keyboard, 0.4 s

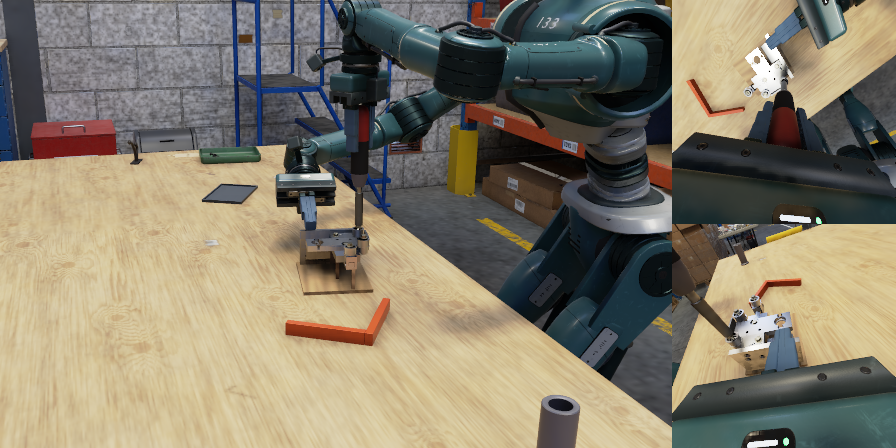R -41 422 1310, 13 37 -92, -99 0 -14, 0. L 44 273 1294, 1 100 0, 62 0 78, 31. Base. Camera 1267, 0 31 95, 100 -1 0

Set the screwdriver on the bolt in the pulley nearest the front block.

L> x31
